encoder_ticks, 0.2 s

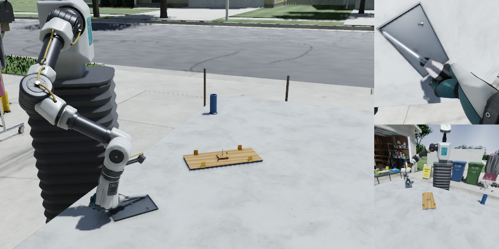R joints -24 58 82 59 -84 45, 124 -546 32, -64 49 -59, 23 -61 -76, 0, tips 35 64 102, 20 38 67, 5 35 68, -9 32 63, -23 34 57. Torso joints 430. Base. Camera 331 -1601 692, 8 93 -35, 100 -9 -1
1775,2702,2987,2716,1095,2563,0,35,64,102,20,38,67,5,35,68,-9,32,63,-23,34,57,430,0,0,2048

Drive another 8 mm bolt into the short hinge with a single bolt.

1748,2715,3014,2731,1113,2605,0,35,65,102,21,46,57,5,44,60,-10,42,50,-22,43,50,430,0,0,2048
